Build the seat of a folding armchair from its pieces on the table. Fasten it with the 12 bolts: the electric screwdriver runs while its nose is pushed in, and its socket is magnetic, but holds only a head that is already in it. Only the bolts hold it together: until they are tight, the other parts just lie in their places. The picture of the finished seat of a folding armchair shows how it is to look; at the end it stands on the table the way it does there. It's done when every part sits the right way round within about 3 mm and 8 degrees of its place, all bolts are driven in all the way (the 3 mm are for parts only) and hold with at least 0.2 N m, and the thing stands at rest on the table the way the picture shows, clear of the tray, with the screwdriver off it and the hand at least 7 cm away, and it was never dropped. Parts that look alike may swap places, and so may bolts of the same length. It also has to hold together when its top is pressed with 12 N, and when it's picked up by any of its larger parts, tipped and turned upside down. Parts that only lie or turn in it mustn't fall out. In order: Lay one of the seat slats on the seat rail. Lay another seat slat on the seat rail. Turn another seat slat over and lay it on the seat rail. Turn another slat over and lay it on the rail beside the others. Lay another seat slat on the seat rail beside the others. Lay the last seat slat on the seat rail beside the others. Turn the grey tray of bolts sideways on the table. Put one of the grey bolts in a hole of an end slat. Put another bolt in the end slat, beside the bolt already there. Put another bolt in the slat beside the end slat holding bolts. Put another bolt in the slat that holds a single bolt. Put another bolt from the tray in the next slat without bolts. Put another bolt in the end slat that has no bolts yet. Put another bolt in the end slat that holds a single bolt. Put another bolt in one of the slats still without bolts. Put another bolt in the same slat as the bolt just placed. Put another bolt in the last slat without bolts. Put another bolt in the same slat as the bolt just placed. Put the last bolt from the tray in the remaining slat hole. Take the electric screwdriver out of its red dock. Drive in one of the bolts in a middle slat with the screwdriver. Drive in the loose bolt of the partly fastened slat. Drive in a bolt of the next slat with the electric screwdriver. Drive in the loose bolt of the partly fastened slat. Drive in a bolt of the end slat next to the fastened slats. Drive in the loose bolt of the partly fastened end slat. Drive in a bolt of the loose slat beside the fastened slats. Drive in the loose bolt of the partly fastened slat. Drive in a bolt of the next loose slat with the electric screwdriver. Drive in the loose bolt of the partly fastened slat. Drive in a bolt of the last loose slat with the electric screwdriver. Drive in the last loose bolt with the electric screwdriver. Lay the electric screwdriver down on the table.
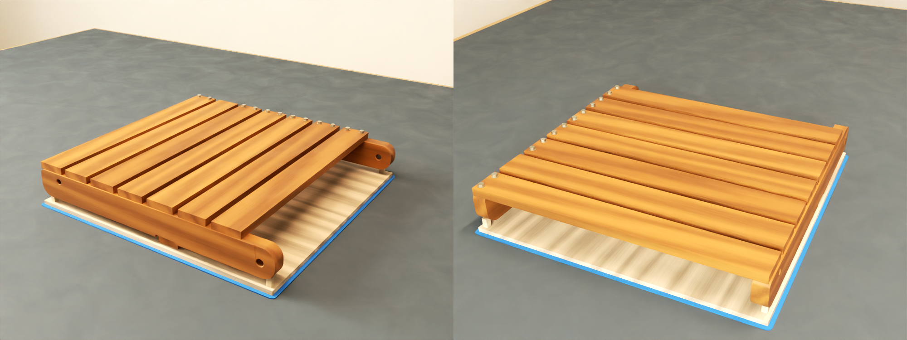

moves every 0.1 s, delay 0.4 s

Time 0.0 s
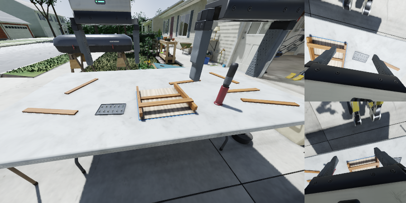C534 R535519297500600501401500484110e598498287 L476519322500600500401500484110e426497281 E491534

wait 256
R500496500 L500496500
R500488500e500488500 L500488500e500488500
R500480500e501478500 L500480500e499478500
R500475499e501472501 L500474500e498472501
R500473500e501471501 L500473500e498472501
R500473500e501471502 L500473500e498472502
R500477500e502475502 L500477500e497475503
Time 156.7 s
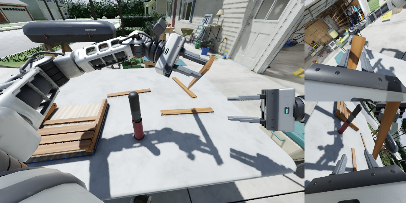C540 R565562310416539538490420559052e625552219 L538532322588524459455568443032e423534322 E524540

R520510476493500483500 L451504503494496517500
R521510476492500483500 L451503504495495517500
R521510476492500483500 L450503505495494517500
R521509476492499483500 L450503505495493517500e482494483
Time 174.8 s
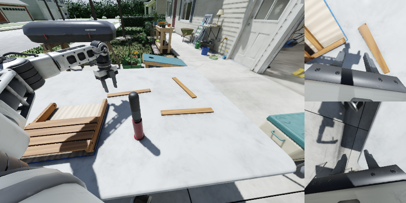C540 R603579265500600500441500581052e627536199 L442587379501600497552502586052e411534316 E524540

L504509513501481501500
L505506514501481500500
L504508513501481500500
L504508513501481501500
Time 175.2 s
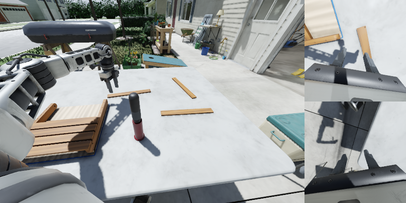C540 R603579265500600500441500581052e627536199 L444591385501600498525502597052e416536319 E524540

L503509512501482501500
L503514510501487500500
L502520506501493500500
L501518502
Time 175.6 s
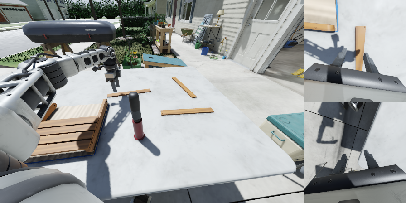C540 R603579265500600500441500581052e627536198 L445594390501600499497501600052e423536322 E524540

L500510500
L500502500500500500500
hold
hold
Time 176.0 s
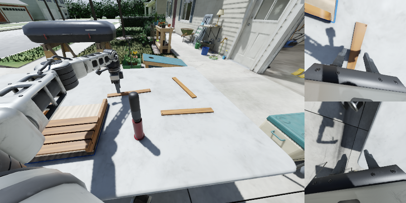C540 R603579265500600500441500581052e627536198 L446600394500600500477500597052e429539324 E524540

hold
hold
hold
hold
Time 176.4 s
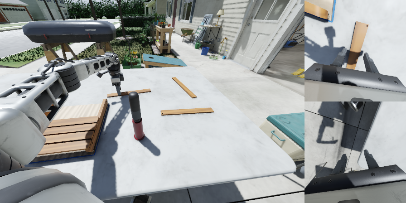C540 R603579265500600500441500581052e627536198 L446602394500600500477500597052e430540325 E524540

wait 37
R500499501
R500492508504500500500 L500504500
R500483518508500500500 L501509500
R500473528512500500500 L501511500
R500465535515500500500 L500511500
R500461538517500500500 L499507500
R501459539518500500500 L500503500500500500460
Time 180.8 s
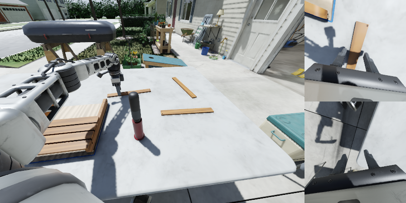C540 R603576268500600504441497581052e627536199 L446603394500600500477500597052e430540325 E524540

R501459539518500500500 L500501500500500500460
R501460539518500501500 L500500500500500500467
R500460539518500501500
R501461538518500500500
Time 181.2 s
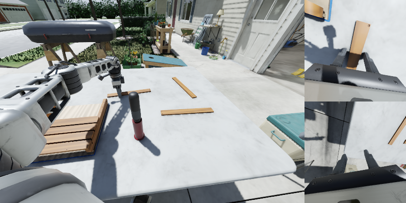C540 R603561282500597526441479578052e628535205 L446607394500600500477500597048e431542325 E524540

R500466532515500500500
R500474524511500500500e499493511
R500484514507500500500 Le501500500
hold
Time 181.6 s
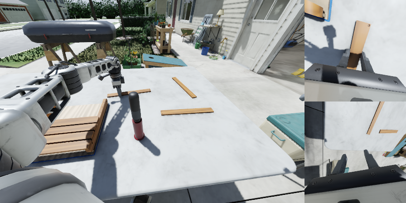C540 R603544299499587550442459570052e628532213 L447607394500600500477500597032e431542325 E524540

R500500501 L500493500
L500483500
L500474500
L499470501
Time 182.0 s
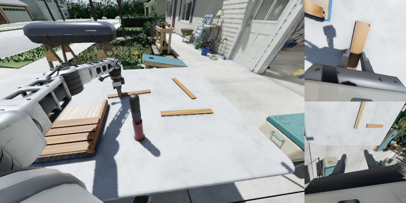C540 R603536308499579561442450564052e627531218 L447608394500600500477500597032e432543325 E524540

L500465501
L501462500
L501466499
L500475499
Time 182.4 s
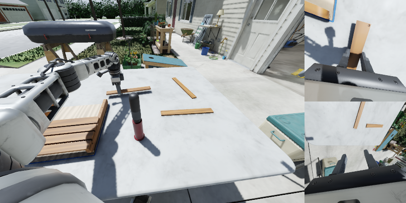C540 R603535308499579562442449564052e627532218 L446600394500600500477500597032e430540324 E524540

L499486500
hold
hold
hold
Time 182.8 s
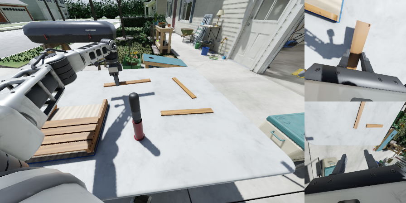C540 R603535308499579561442449564052e627532218 L447586394500600500477500597032e429534325 E524540

hold
hold
hold
hold
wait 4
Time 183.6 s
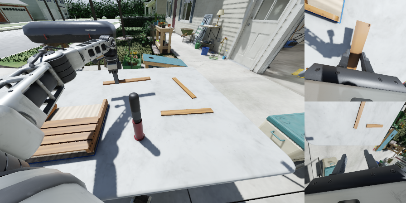C540 R603535308499579561442450564052e627532218 L446584394500600500477500597032e429532325 E524540

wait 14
E498500
E483500
E456500
E423500
E391500
E367500
E352500
E348500
E356500
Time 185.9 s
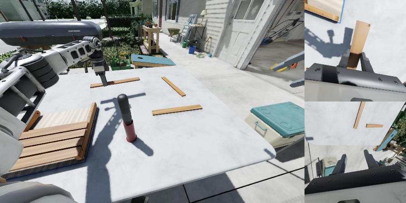C540 R591535322490579561433450554052e627532237 L423584385500600500463500593032e416532313 E516540

E374500
E402500
E437500
hold
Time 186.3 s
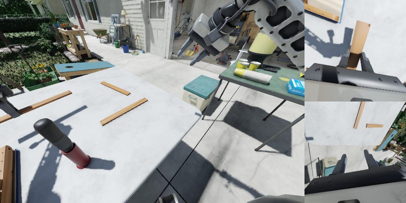C540 R523535356458579544414450507052e601532306 L349584314500600500417500556032e383532250 E481540

hold
hold
hold
hold
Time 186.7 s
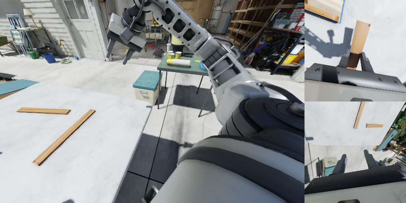C540 R463535352442579520420450468052e555532343 L327584235500600500401500512032e386532195 E455540

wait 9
B498500503
R496500498500499500500 L500500494500499500500 B490500512
R488500494500497500500e491496501 L500500482500497500500 B477499526
R479499489500496500500 L500499468501495500500 B464499541
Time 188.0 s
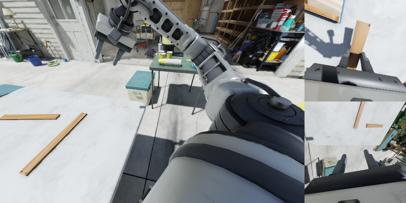C540 R458535350441579518422450464052e550532345 L327584227500600500400500508032e388532189 E452540

R475498486501495500500 L501498460501494500500 B454498554
R474499485501494500500 L501499460501494500500 B446497564
R478499487500495501500 L501500465500495500500 B440496570
R483499489500496501500 L502499474500496500500 B437496573
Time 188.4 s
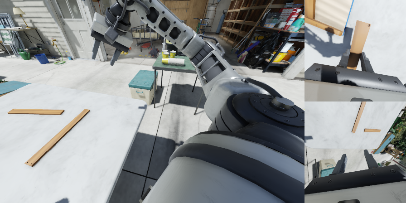C540 R454535348441579516422450462052e549530345 L327583222500600499400500505032e386532190 E452540

R489500493500497500500 L502499483 B438496574
B441496571
R502500502 L500500502 B446496564
R508500506500502501500 L500499513500501500500 B453497555
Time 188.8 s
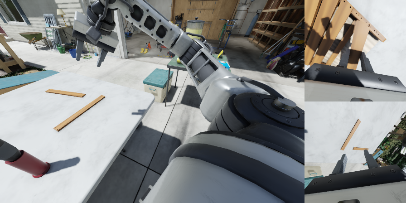C540 R444535343440579511426449456052e539529347 L327583207500600500400500497032e386533179 E452540

R515501509500504501500 L499499523500503500500 B463498543
R519501512500505500500 L498500531499505500500 B476499529
R524501515500505500500 L498501537499506500500 B489500515
R525502514499505500500 L499501539500506500500 B498500507
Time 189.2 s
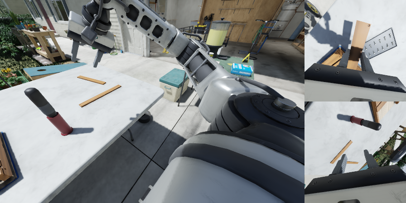C540 R442534342440579511426450455052e536529347 L327583205500600500400500496032e387533174 E452540

R520501510499504499500 L500500530500504500500 B503500509
R507500504500502499500 L500500511 B505500519
R493500497500499500500 L499500491500498500500 B507501530
R484500492500497500500 L499501477501497500500 B509501539
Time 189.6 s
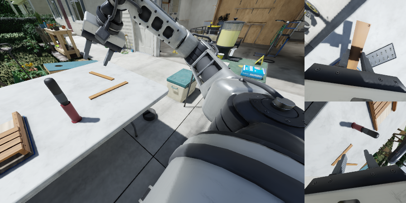C540 R451534347440578515424449460052e544530346 L327583218500600500400500503032e388532180 E452540

R482500492500496500500 L500500474501496500500 B511501547
R484500493500496500500 L502500476500496499500e503497479 B513500554
R485500493500496500500 L502500478500496499500 B514501561
R486500493501497500500 L502500479500497500500 B516501567
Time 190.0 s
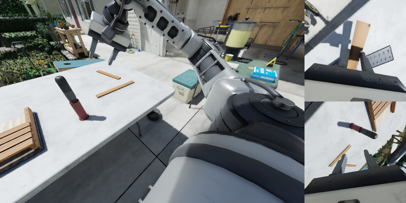C540 R453535348440579515423449461052e549530344 L327582221500600499400500504032e388532186 E452540

R486501492501497500500 L501501479500497500500 B517501573
R488499493500497500500 L501500483500497500500 B518501577
R491500495500498500500 L502500486 B519502580
R493499496500498500500 L502500489500498500500 B519502582
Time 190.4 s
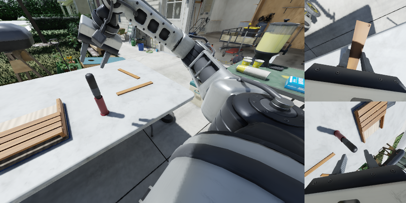C540 R446537345440579512425449457052e545530344 L327584210500600500400500498032e388533178 E452540

R494500497 L501500492 B520501583
L501499495 B520501582
B519501581
R501500500 L500500502 B518502578
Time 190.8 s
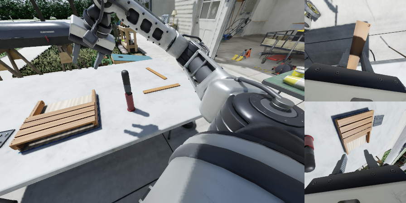C540 R441536342440579510427450454052e541530344 L328584203500600500400500495032e390534172 E452540

R503499501 L499500504 B518502575
R505500503500501500500 L499500508500501500500 B517501570
R508500504500502500500 L499500511500502500500 B515501565
R510500505500503501500 L499499515500503500500 B514501558
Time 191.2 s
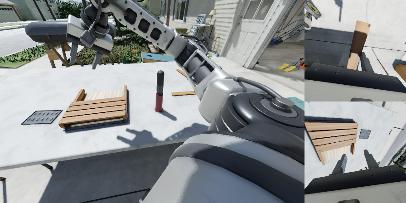C540 R440536342440579509427450454052e539530344 L328584202500600500400500494032e390534170 E452540

R511500506500503501500 L498499517500503500500 B512500551
R513500508500503500500 L498500520500503500500 B510500543
R516499507500503500500 L500499522500503500500 B508500534
R517499507500504500500 L499499523500504500500 B506500525
